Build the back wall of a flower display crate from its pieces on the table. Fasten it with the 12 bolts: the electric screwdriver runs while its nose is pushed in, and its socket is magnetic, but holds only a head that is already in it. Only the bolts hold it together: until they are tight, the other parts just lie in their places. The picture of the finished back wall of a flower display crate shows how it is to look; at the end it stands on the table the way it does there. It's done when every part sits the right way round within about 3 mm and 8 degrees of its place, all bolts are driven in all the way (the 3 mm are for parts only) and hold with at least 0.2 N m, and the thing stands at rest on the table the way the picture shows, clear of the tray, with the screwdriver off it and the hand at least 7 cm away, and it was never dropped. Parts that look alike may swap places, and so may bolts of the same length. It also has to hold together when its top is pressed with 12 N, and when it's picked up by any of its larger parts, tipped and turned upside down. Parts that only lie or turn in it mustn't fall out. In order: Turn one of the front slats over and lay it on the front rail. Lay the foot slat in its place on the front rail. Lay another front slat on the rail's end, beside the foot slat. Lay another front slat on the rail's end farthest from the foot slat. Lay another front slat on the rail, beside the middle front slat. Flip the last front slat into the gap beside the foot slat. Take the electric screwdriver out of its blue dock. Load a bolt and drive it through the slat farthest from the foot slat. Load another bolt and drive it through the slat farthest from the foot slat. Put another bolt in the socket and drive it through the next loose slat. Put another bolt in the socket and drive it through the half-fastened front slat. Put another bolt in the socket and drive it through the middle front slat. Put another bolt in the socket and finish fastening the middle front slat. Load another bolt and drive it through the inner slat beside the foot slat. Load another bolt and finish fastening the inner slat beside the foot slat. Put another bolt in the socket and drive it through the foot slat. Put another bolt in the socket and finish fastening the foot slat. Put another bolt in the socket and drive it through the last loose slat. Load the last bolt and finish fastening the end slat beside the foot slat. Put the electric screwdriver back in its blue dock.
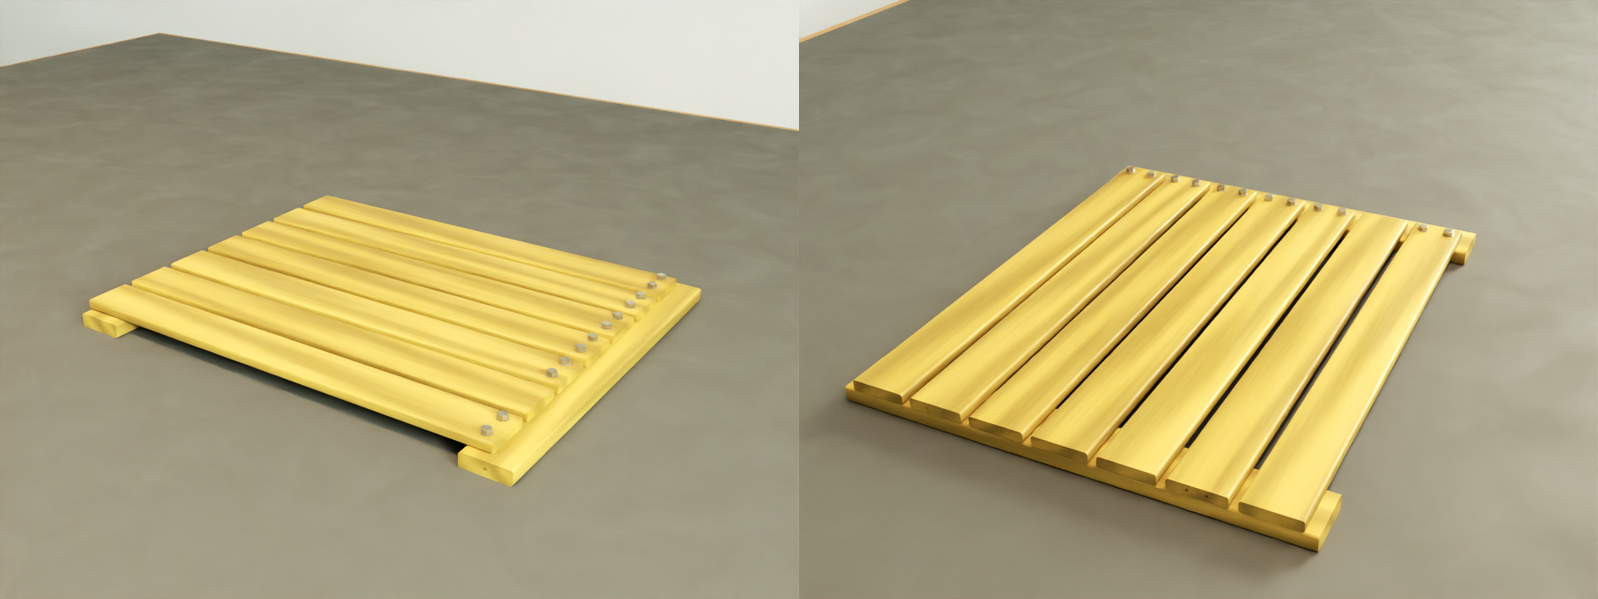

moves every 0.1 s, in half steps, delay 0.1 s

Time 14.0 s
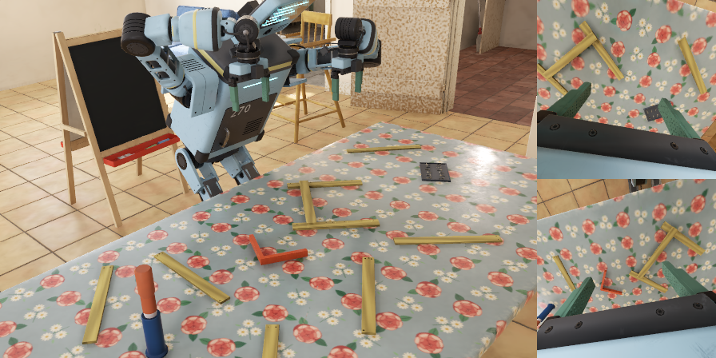C525 R484619624501600498571500570110e407566632 L562630676500600500571500570110e589609739

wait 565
L502500495497500499500
L504502489495502498500
L507502486490504498500
L512502482487504495500
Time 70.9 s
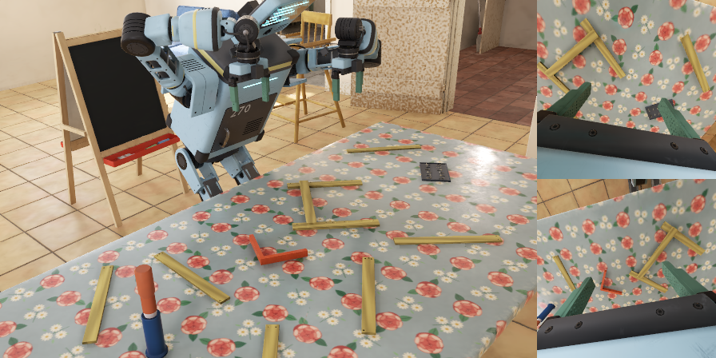C525 R484619624501600498571500570110e407566632 L562630675501600497572501569110e589609739

L514502476484504494500e505496511
L518502470481506491500
L520500465478508490500
L522500462475510487500e506498513
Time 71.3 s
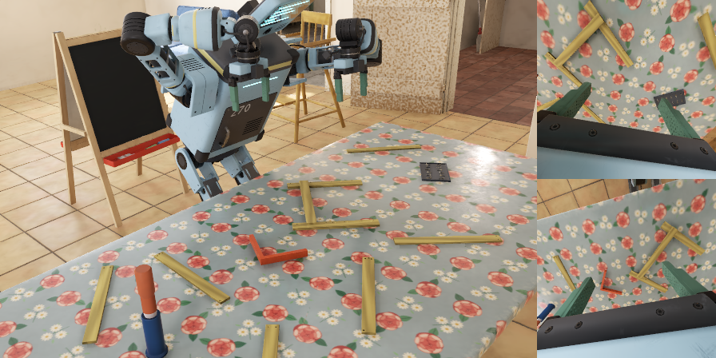C525 R484619624501600498571500570110e407566632 L566630668506598482576507565110e590609741

L527494457471512484500
L530488454470514481500e508496518
L531482451468518477500
L535478450466520473500e509496520
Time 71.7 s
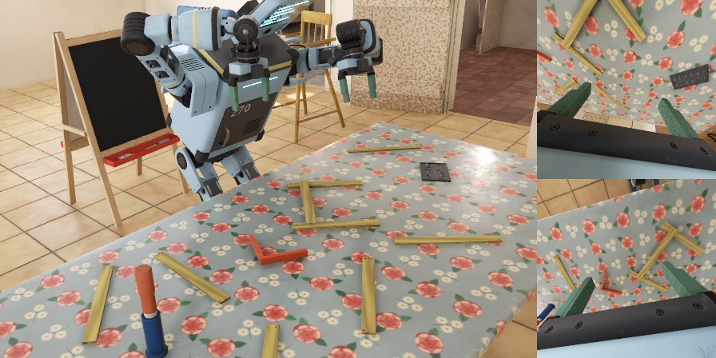C525 R484619624501600498571500570110e407565632 L572628658517590459584509554110e592608745

Re500510500 L536474452465522470500
L533460451463526466500e509498525
L530454454465528461500
L526438456462530453500e508492527
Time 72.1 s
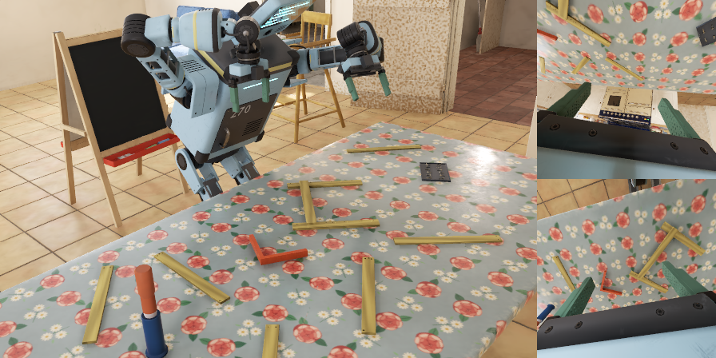C525 R484619624501600498571500570110e407567632 L580620647527570434593498536110e593608750

Re500494500 L520440461462532449500
L511436467465534445500
L501428471465536441500e508500529
L488434479466536438500
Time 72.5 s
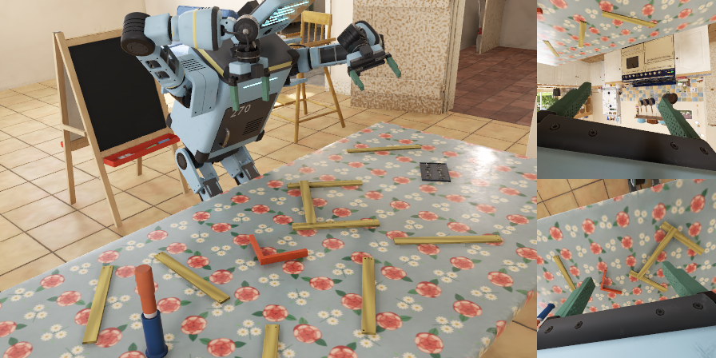C525 R484620624501600499571500570110e407567632 L582606640529537412593466516110e595608755

L481424487464534439500e508500529
L473420494462532444500e507494530
L468426501463532451500e506496528
L461438506468532453500
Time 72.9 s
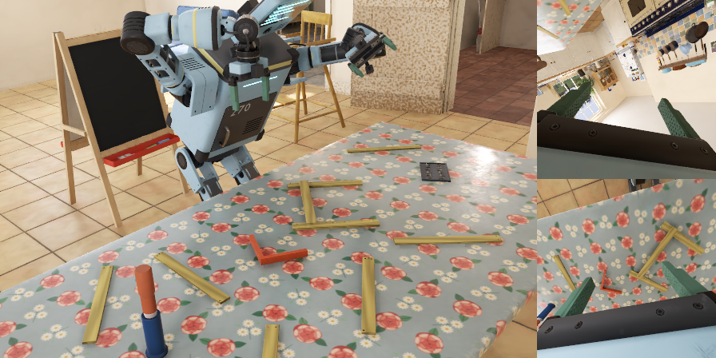C525 R484620624501600499571500570110e407565632 L578592638517506402576436509110e596607760

L452438515470534452500e504498524
L445458524474536450500e503500527
L439470531475536448500e503500527
L435486535479536443500
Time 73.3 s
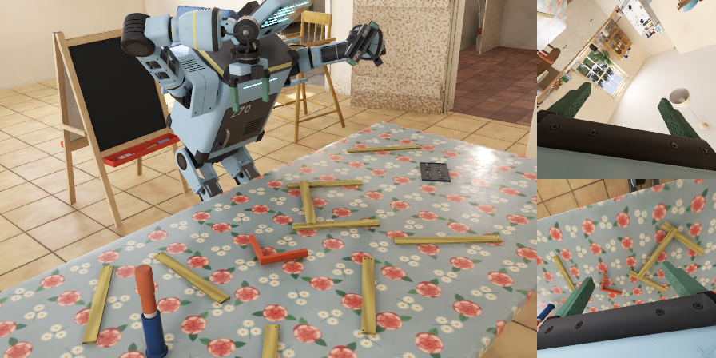C525 R484620624501600499571500570110e407567632 L565580643485482403546412509110e597607767

L433502541483538442500
L441528544490536443500
L447544548494536441500e502500525
L453556551498536440500
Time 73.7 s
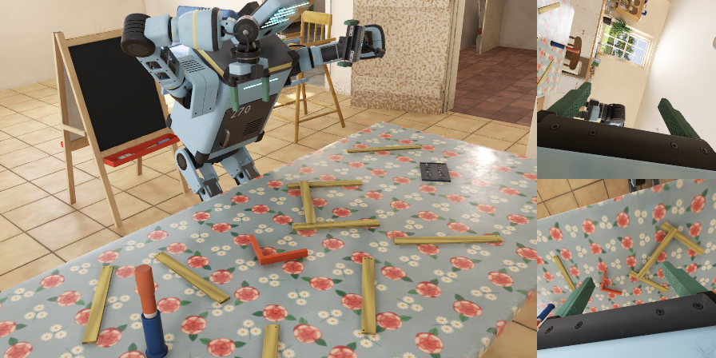C525 R484619624501600498571500570110e407566632 L552583652452487413506401511110e598606773

L462574552503534442500e503504521
L475582553505532443500
L488588553511530445500e500502520
L504592555519526448500e500502520
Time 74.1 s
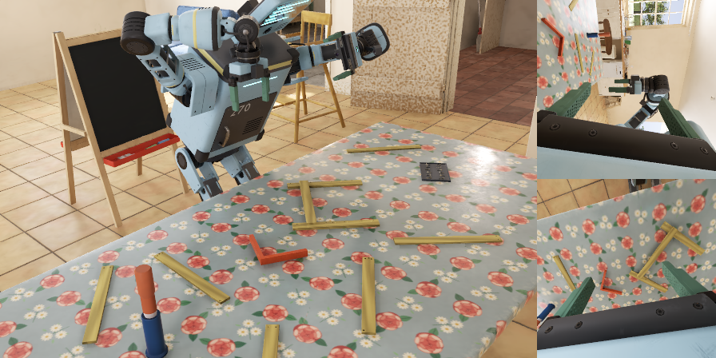C525 R484620624501600499571500570110e407566632 L546601664433516428466407511110e598607777

L517588554525520452500
L531584552528516455500e498494516
L542586551532512458500
L552580554532508460500e499500512
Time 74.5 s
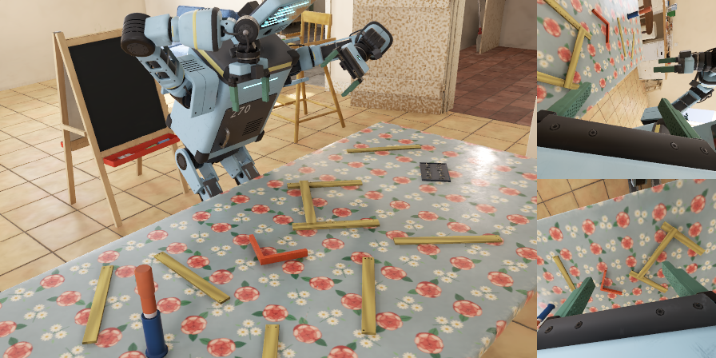C525 R484620624501600499571500570110e407566632 L551618674435548441440420501110e598606781

L557570556532506460500
L564566555533502461500e500500511
L568556555532500464500
L570550554531498467500e500500511
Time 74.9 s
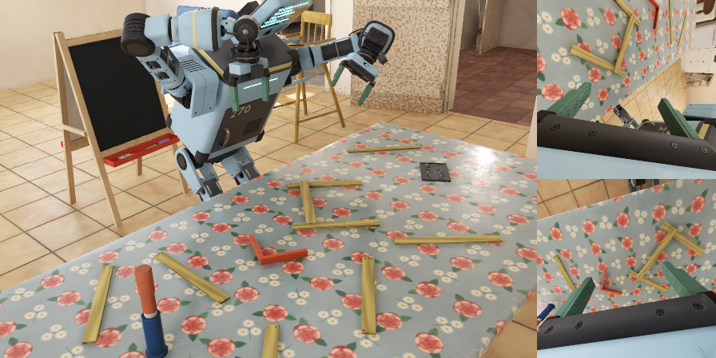C525 R484619624501600498571500570110e407566632 L564632686452577458419443487110e598606784

L568542555530496469500
L565532552528494470500
L562526551527492473500e499500507
L559518549525492473500
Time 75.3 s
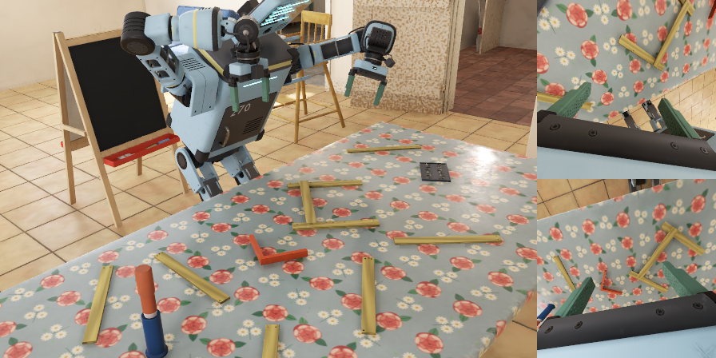C525 R484619624501600499571500570110e407566632 L580642699476594477409470472110e597605787

L552514545523492477500
L546508539520492480500e500500504
L540506537519492483500
L534504533515492485500
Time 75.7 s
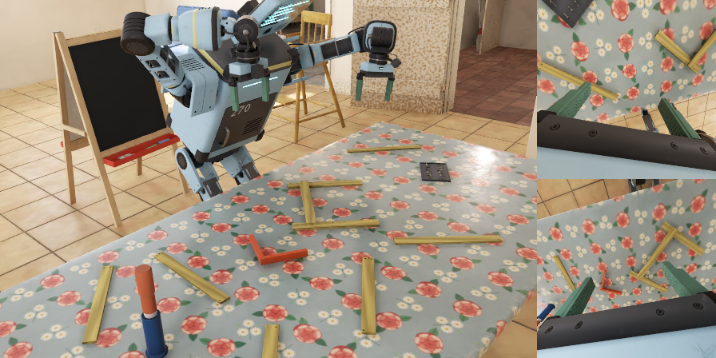C525 R484619624501600498571500570110e407565632 L591644708492599491408489463110e597605788

L529502527512494488500
L522500521509494492500
L515500515508496492500
L509500511505498496500
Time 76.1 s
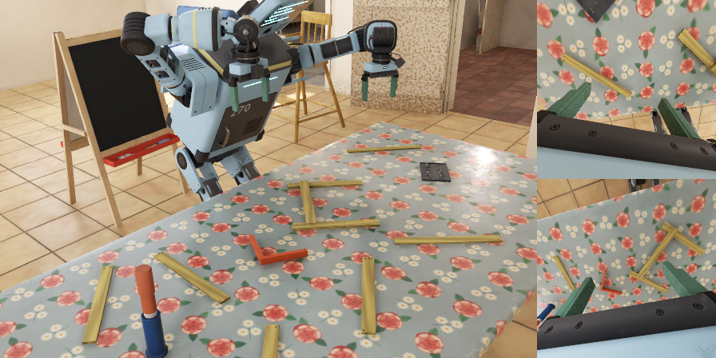C525 R484619624501600498571500570110e407565632 L596644713499600498409499459110e597605789

L504500505
L503500501502500499500
hold
hold
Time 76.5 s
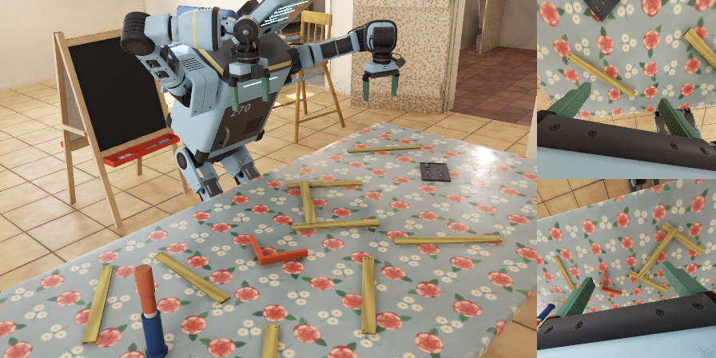C525 R484619624501600498571500570110e407565632 L596644713500600500409500459110e597605789

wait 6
R501500497
R501500493497498497500
R500500485496496495500
R499500478495494493500
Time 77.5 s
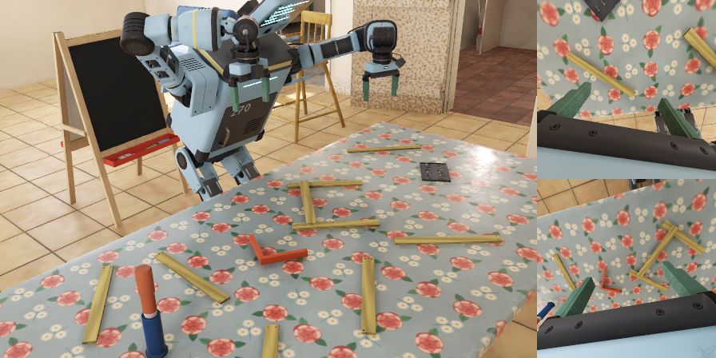C525 R484619623503600497570500571110e406566632 L596644713500600500409500459110e597605789

R501500471492492491500e486506504
R501500467487488490500
R500498461484486489500e479508503
R499498452484484488500e475508502
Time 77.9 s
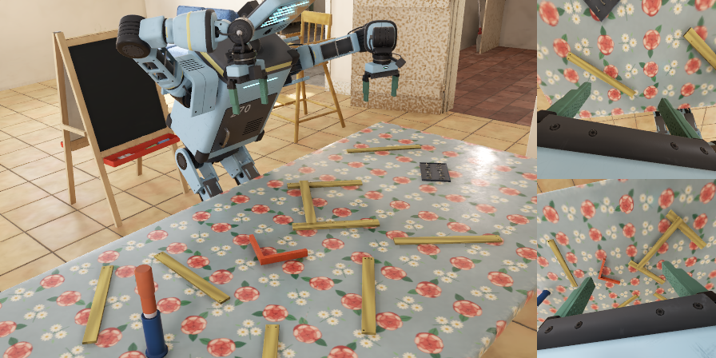C525 R484619615511599489564502577110e402568632 L596644713500600500409500459110e597605789

R498498446481482487500
R496496441476480486500e470514502
R494494437475476487500
R494490433470474487500e466518502
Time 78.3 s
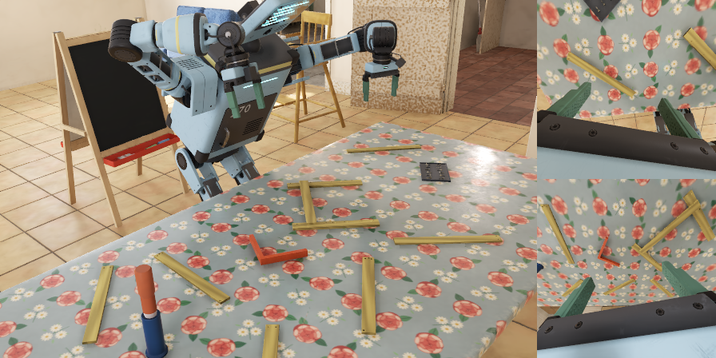C525 R484618604521595477554508584110e397570632 L596644713500600500409500459110e597605789

R493490429467472489500e465518505
R490486428463470490500e462522504
R488486429459468492500e461528502
R488484429456466495500e461530502
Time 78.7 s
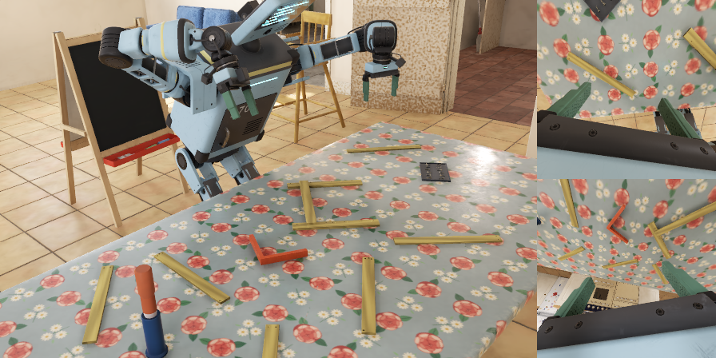C525 R482615587538583458533530590110e387576632 L596644713500600500409500459110e597605789

R488484429454466499500e463534501
R489480431448464501500e463538501
R490480437444462503500e462542499
R490480443441462506500
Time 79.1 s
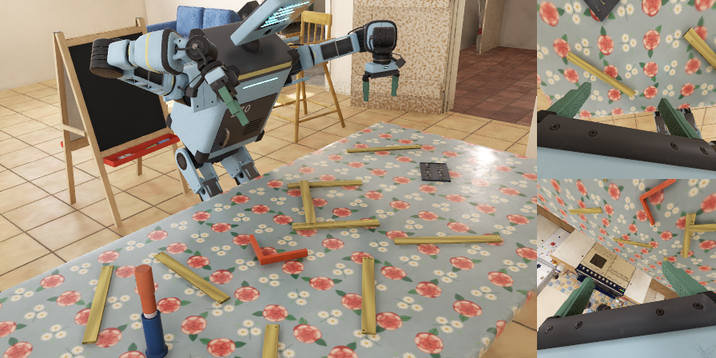C525 R479612574549567444511559580110e382582632 L596644713500600500409500459110e597605789

R493482450439460510500e468548497
R499484459434460514500
R506482469431462517500e476552495
R511486480427462519500
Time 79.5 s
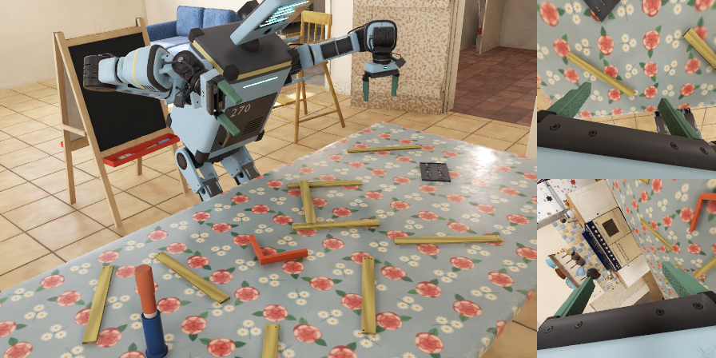C525 R479608563565539435482591537110e374596631 L596644713500600500409500459110e597605789

R517488490426460520500
R522480499423462519500
R519458503421470513500
R517442508418472508500
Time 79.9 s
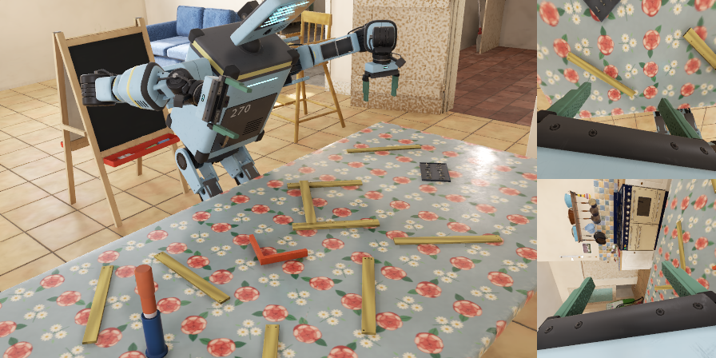C525 R482604562578516439467593483110e371604630 L596644713500600500409500459110e597605789

R516444517418472508500
R517456528416474508500
R518470536417474510500
R522484545417474515500
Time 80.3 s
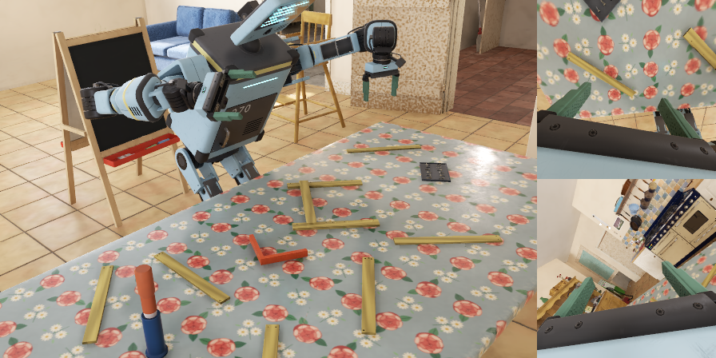C525 R486593568590485459473554421110e370616628 L596644713500600500409500459110e597605789

R525500552416474517500
R528516560417472519500
R530534563417470521500
R530550563418470523500e521528482
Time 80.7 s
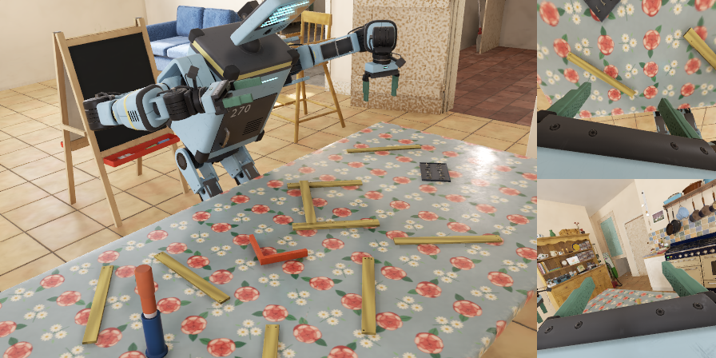C525 R492596581598483490489492401110e374623625 L596644713500600500409500459110e597605789

R527562562420468522500e522520481 Le500504500
R524574559421466524500
R521588557420464527500e528518479
R514590546425464529500
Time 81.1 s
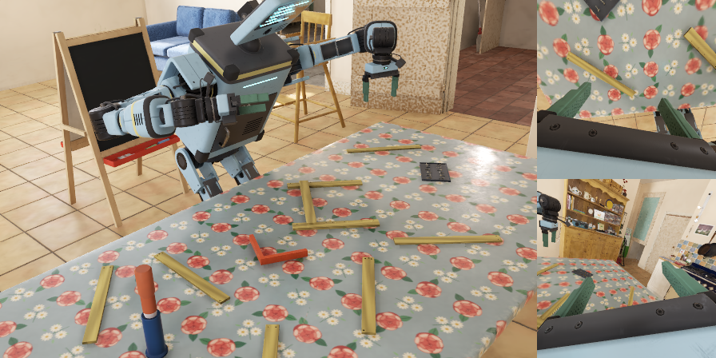C525 R497612593598504520518438423110e379627621 L596644713500600500409500459110e597606789

R507594536430464531500e529508481
R501598528435464531500
R492594517437464530500e530502483
R485592506442464532500
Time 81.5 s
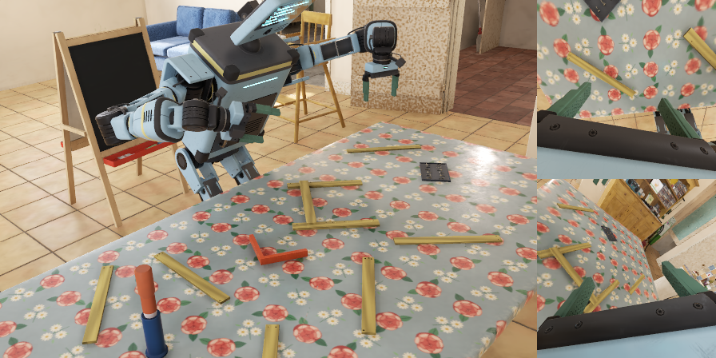C525 R498633599585539534549418471110e385629617 L596644713500600500409500459110e597606789

R479582496445464533500e530494483
R475578489449466533500
R470566481454468534500e527490486
R465558476458470534500
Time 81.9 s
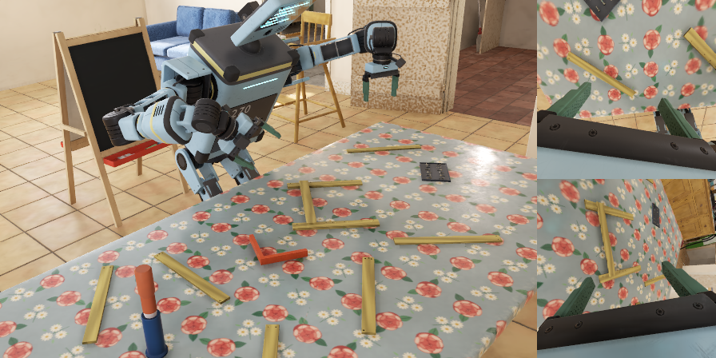C525 R493648597566568533568428512110e390628614 L596644713500600500409500459110e597606789

R463550470460472533500
R462542469464474533500e524488490
R463530466469476533500
R463520466472478532500
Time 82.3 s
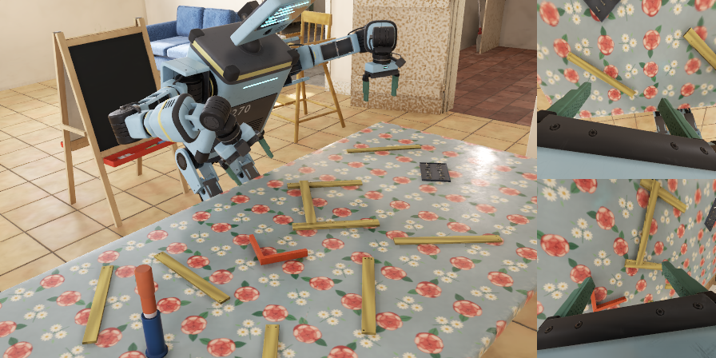C525 R484658590537591520577458548110e396625611 L596644713500600500409500459110e597606789

R464516468475482528500e518486492
R467510471479484527500
R470502472480486524500
R473500475484488522500
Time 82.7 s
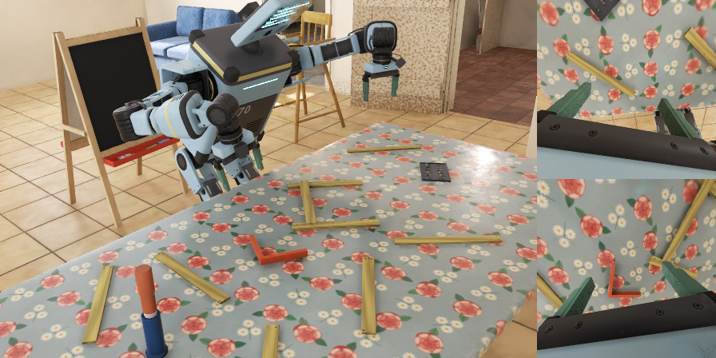C525 R477660583515598508576483563110e400623610 L596644713500600500409500459110e597606789

R477500477487490519500e510488498
R481498482489494516500
R484498488492496512500
R488500492495496509500
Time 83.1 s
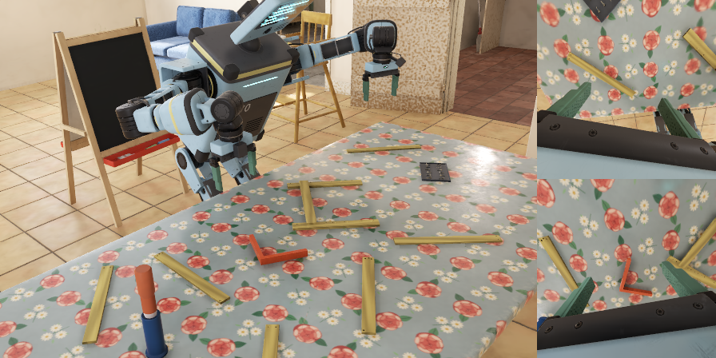C525 R472660579503600501574497567110e402621609 L596644713500600500409500459110e597605789

R493496494496496506500
R498498496
hold
hold
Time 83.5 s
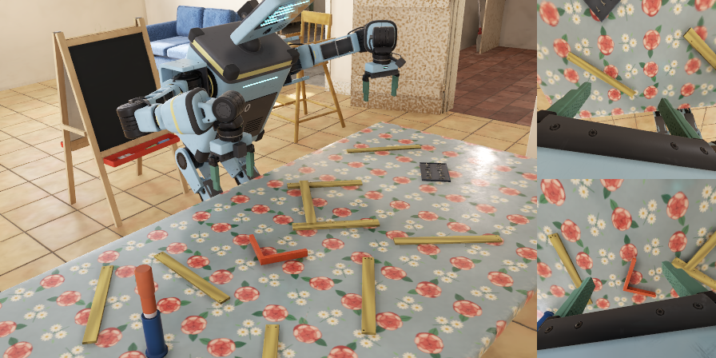C525 R471660578500600499573500569110e402621609 L596644713500600500409500459110e597605789

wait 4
B500497500
B501493500
B502487500
B503482500
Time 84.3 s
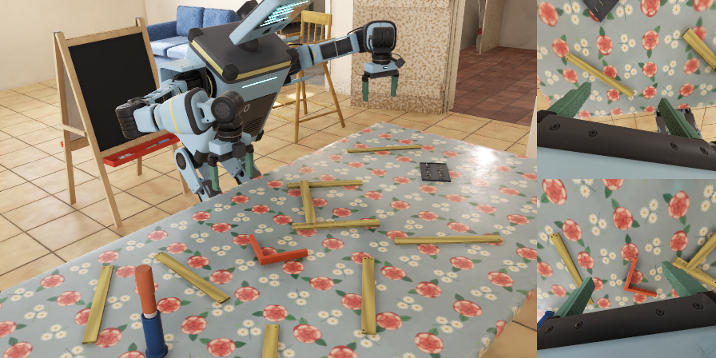C525 R470660576500600499573501569110e401621607 L595644711500600500409500459110e595605787

B503477500
B504473500
L497500499 B504470500
B504468500
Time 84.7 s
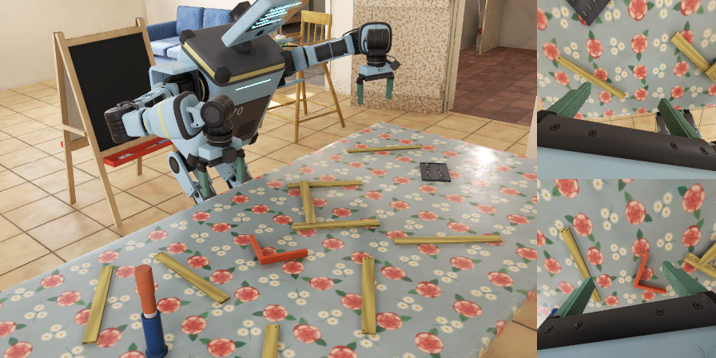C525 R463660567500600499573501569110e394621598 L588644702500600500409500459110e589605778

B505466500
B505464500
B505463500
B505464500
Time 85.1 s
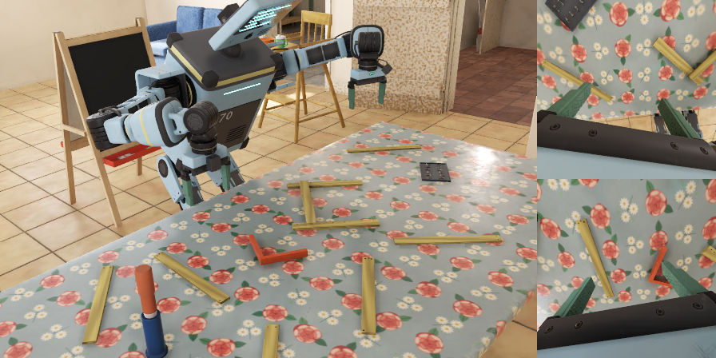C525 R453660555500600499573500569110e384621585 L578644689500600500409500459110e579606765

B505465500
B504467499
B504470499
B504473500
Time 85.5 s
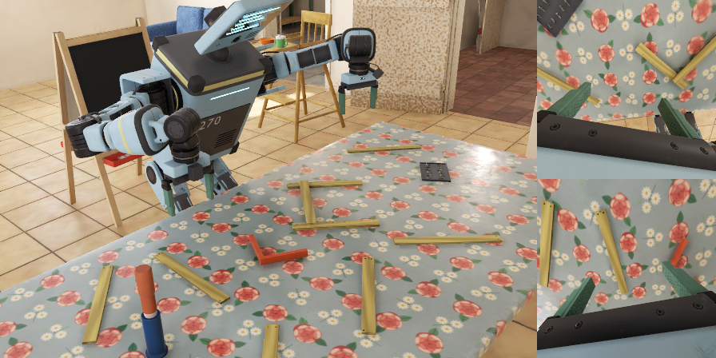C525 R444660543501600499573500569110e375621574 L569644677500600500409500459110e570605753

B503477500
B503482500
B502486500
B501491500
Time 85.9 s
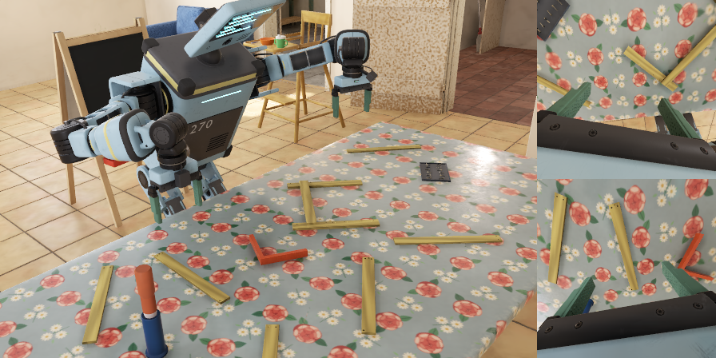C525 R439660536501600499573500569110e370621567 L564644670500600500409500459110e565605747

hold
hold
hold
hold
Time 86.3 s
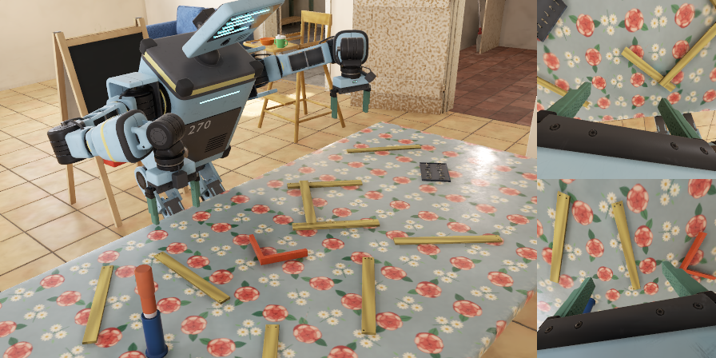C525 R438660536500600499573500569110e369621566 L563644670500600500409500459110e565605746

hold
hold
hold
hold
hold
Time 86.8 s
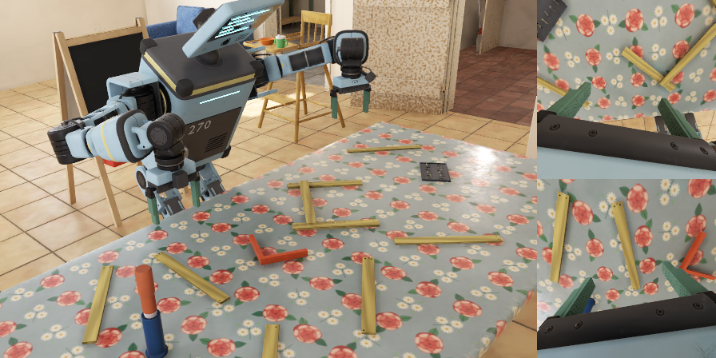C525 R438660535500600499573500569110e369621566 L563644670500600500409500459110e564605746

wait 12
R500504500500500500460
R500516500500500500460
R500532500500500500460
R501552502500500500469
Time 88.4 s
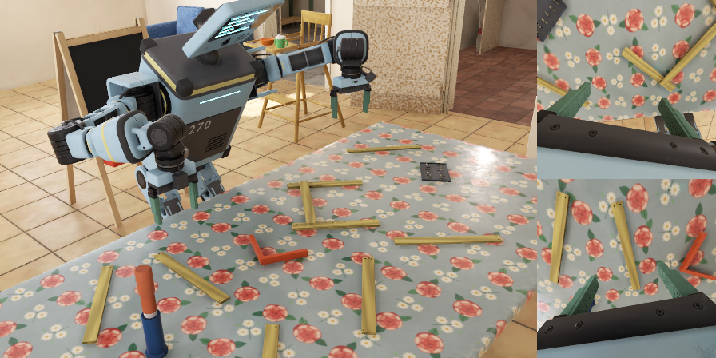C525 R438662535500600499573500569082e369622567 L563644670500600500409500459110e564605746

R501570502
R501582502
R500586500
R501586502
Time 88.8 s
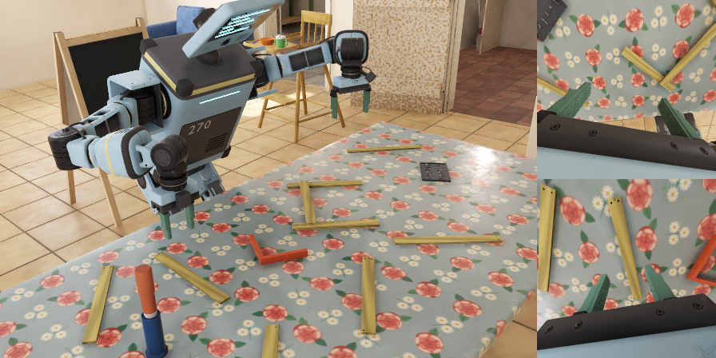C525 R439678536500600499573501569058e368627567 L563644670500600500409500459110e564605746

R501582502
R501574502
R500560500
R500546500
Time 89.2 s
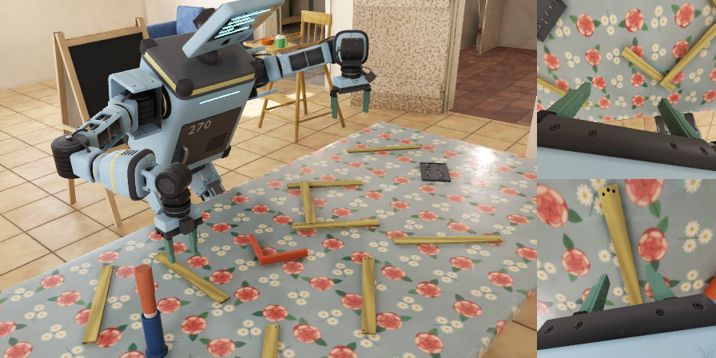C525 R439695536500600499573501569058e369632567 L563644670500600500409500459110e564606746

R500536500e504504498
R500530500
R500522500
R500516500
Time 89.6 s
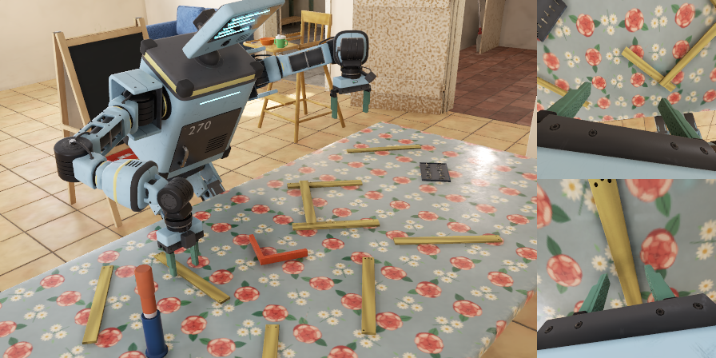C525 R439702536500600499573501569058e369633567 L563644670500600500409500459110e565606746

R500510500
hold
hold
R500500500
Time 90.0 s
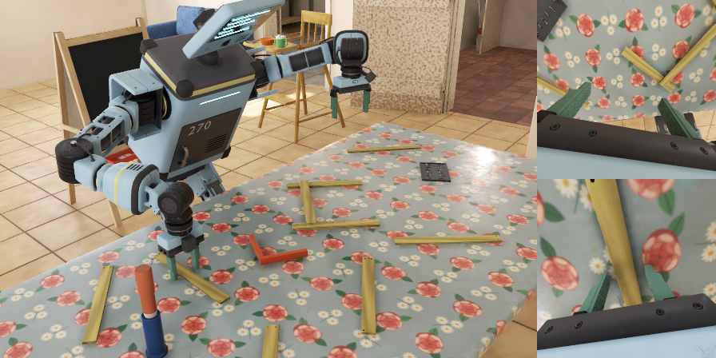C525 R439704536500600499573501569058e369634567 L563644670500600500409500459110e564606746

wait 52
R500500500500500500460
R500500500500500500460
R500500500500500500460
R500500500500500500460
hold
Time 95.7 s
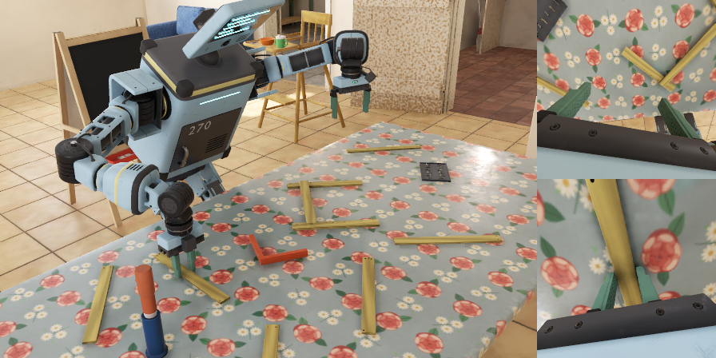C525 R439704536500600499573501569030e369634567 L563644670500600500409500459110e564606746

hold
R500498500 L498500496498502501460
R500490500 L493496484493506505460
R500480500 L484492468486514513460
R505468502502502499500 L474486446474524520466
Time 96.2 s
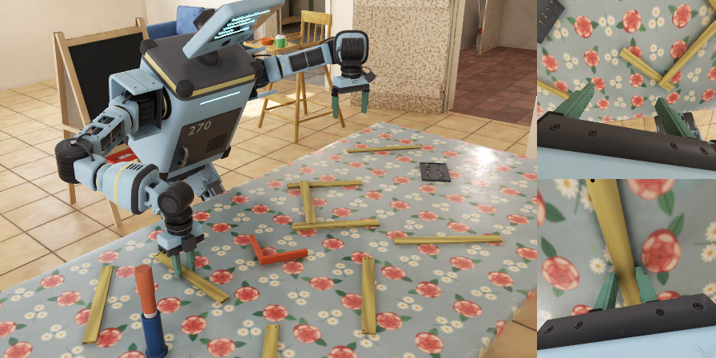C525 R439703536500600499573501569030e369633567 L562644668497600497408496462085e565606745

R512458508505508496500 L466480428465532524500
R527452517511514491500 L460474415457538527500e506512478
R540452526520522485500e509490496 L455472408451540528500
R557454536525530482500 L454470405446538526500e506528473
